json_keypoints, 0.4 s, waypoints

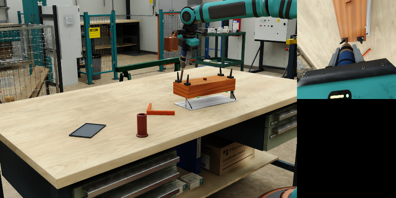R 713 127 235, 28 -5 -96, -96 -1 -28, 37. Camera -587 1229 505, 80 -54 -26, -57 -82 -2
{"arm": {"points": [679.8, 132.8, 350.5, 740.5, 127.1, 243.4, 685.9, 126.7, 227.5]}}

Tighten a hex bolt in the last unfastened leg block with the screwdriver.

{"arm": {"points": [644.5, 142.4, 344.7, 714.9, 131.9, 245.3, 672.2, 130.9, 226.2]}}
